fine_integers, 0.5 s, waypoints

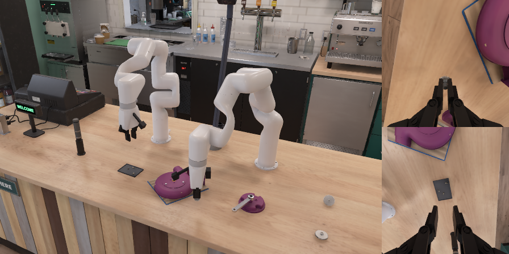R 454 -263 234, 0 0 -100, 96 -26 0, 28. L 564 142 101, 1 -1 -100, -91 -42 -1, 8. Camera 1584 590 962, -81 -38 -44, -43 90 0
45382,-26271,23397,-24924,-19052,-35,2791,56431,14163,10061,-26507,16839,-200,770

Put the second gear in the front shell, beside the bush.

45377,-26274,23395,-24930,-19055,-41,2790,45481,377,12819,-30325,8290,6,14
